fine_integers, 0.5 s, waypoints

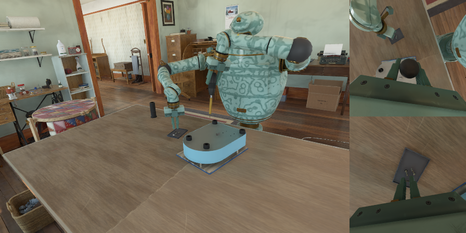R 489 -256 51, -1 0 -100, -69 72 1, 11. L 407 -62 308, 0 -34 -94, -81 54 -20, 37. Base. Camera 1301 439 535, -71 -61 -37, -63 78 -8
48868,-25582,5076,11668,-29100,-122,1088,40680,-6178,30791,13494,-26173,4658,3705,0,0,0

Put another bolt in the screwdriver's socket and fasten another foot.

48923,-25623,2755,11922,-29026,-63,1088,41119,-5160,31978,17009,-22404,4741,2715,0,0,0
